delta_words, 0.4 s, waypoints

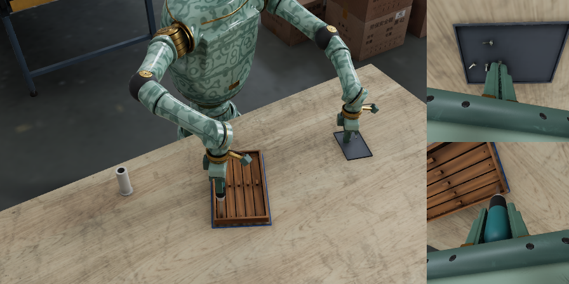R -43 1193 1051, 0 100 0, -12 0 -99, 31. L 421 1358 1398, -2 100 0, -6 0 -100, 2. Base. Camera 1374, -4 69 72, 100 5 0

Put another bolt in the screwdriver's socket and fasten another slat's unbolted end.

R right 6 up 22 away 6 tipaway 0 close 31 L left 8 up 33 near 8 tipnear 6 cw 5 tipright 3 open 1 B500500500
